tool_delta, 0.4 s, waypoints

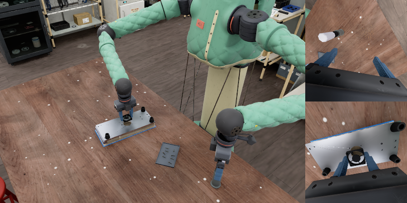R -147 975 1093, 0 100 0, 88 0 48, 49. L 243 769 604, 0 100 0, -29 0 -96, 110. Base. Camera 1061, 0 62 78, 100 0 0

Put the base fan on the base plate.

R499500503500500500495 L500499500500500500501 B500500500
